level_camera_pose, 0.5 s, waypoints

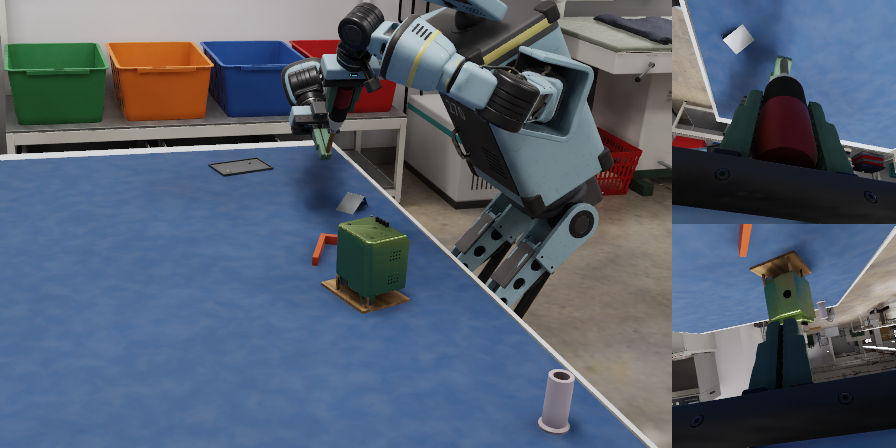R 7 619 1962, 25 55 -79, 95 1 30, 2. L 33 488 1881, -15 87 47, -95 0 -30, 37. Base. Camera 807, 2 37 93, 100 -5 0
R502655741525555421595501530002 L508622720485587547405500470037 B500500500

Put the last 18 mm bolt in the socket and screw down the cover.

R502653739525555420595500530003 L508622720485587548405500470000
